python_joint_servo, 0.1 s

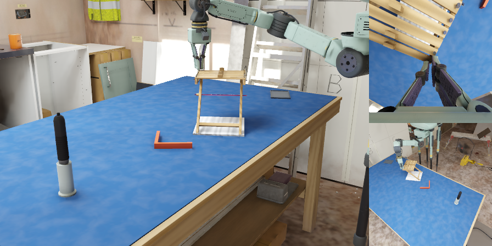R joints 20 107 -80 71 -79 104 -88, 797 172 227, 2 -2 -100, 62 79 0, 5. Torso joints 610. Base. Camera -122 1554 529, 56 -77 -32, -81 -58 -1
arm.servo_j([0.346, 1.860, -1.402, 1.235, -1.375, 1.820, -1.540])
arm.gripper.move(0.005)
torso.move(0.610)
base.move(0.000, 0.000, 0.000)

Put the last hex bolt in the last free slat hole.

arm.servo_j([0.352, 1.857, -1.402, 1.242, -1.376, 1.816, -1.540])
arm.gripper.move(0.000)
